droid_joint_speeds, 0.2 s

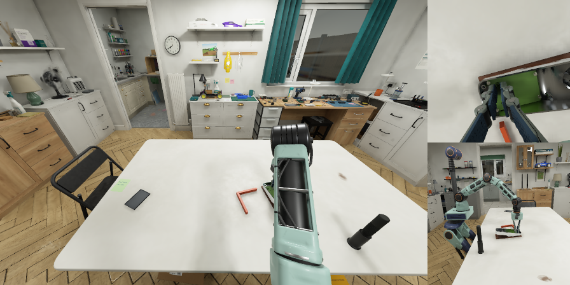R joints 10 56 -19 75 21 51 45, 592 -220 43, 0 0 -100, -98 -19 0, 10. Torso joints 329. Base. Head 1 33. Camera 9 136 726, 84 1 -54, 1 -100 0

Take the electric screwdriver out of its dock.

[0.00, 0.00, 0.00, 0.00, 0.00, 0.00, 0.00, 0.93, 0.000, 0.000, 0.000, 0.00, 0.00, 0.00]
